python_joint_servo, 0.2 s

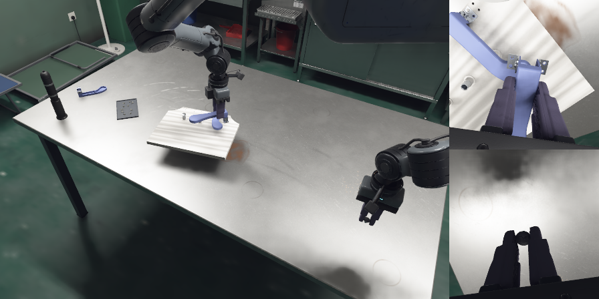R joints -38 27 -76 102 57 -52 56, -99 -86 183, 1 0 -100, 51 86 0, 16. L joints 26 44 -59 81 -60 -36 -147, 379 299 181, 0 0 -100, -95 -32 0, 23. Torso joints 732. Base. Camera -600 320 900, 73 -3 -68, -4 -100 1
right.servo_j([-0.656, 0.464, -1.334, 1.772, 0.987, -0.910, 0.976])
right.gripper.move(0.016)
left.servo_j([0.452, 0.769, -1.028, 1.422, -1.047, -0.637, -2.559])
left.gripper.move(0.023)
torso.move(0.732)
base.move(0.000, 0.000, 0.000)

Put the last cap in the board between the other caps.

right.servo_j([-0.655, 0.460, -1.334, 1.770, 0.987, -0.910, 0.975])
right.gripper.move(0.000)
left.servo_j([0.454, 0.771, -1.027, 1.423, -1.050, -0.637, -2.559])
left.gripper.move(0.000)
base.move(0.001, 0.002, 0.000)
